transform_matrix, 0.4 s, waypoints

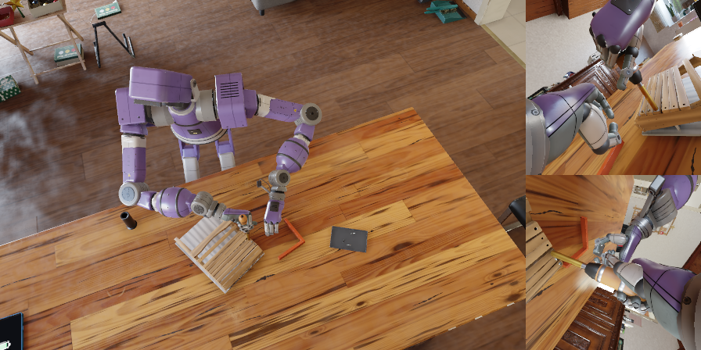R 536 208 957, 84 39 -37, -44 90 -5, 0, tips 66 96 79, 21 31 75, 5 28 62, -11 27 53. L 486 277 867, 44 -11 -89, -86 23 -45, 2, tips 17 -34 106, 18 -60 108, 6 -43 74, -10 -40 66. Base. Camera 1186 303 2397, -54 -2 -84, 8 99 -7
right matrix: -0.311 -0.440 0.842 0.536 -0.206 0.896 0.393 0.208 -0.928 -0.051 -0.370 0.957; gripper: 0.000; thumb: 0.066 0.096 0.079; index: 0.021 0.031 0.075; middle: 0.005 0.028 0.062; ring: -0.011 0.027 0.053
left matrix: -0.252 -0.861 0.441 0.486 -0.968 0.227 -0.110 0.277 -0.005 -0.455 -0.891 0.867; gripper: 0.002; thumb: 0.017 -0.034 0.106; index: 0.018 -0.060 0.108; middle: 0.006 -0.043 0.074; ring: -0.010 -0.040 0.066
base: 0.000 0.000 0.000

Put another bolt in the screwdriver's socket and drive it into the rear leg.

right matrix: -0.305 -0.438 0.846 0.537 -0.206 0.897 0.391 0.208 -0.930 -0.055 -0.364 0.952; thumb: 0.064 0.095 0.080; index: 0.021 0.031 0.069; middle: 0.006 0.030 0.059; ring: -0.011 0.030 0.050
left matrix: -0.252 -0.861 0.441 0.487 -0.968 0.227 -0.110 0.277 -0.005 -0.454 -0.891 0.866; gripper: 0.003; index: 0.018 -0.059 0.108
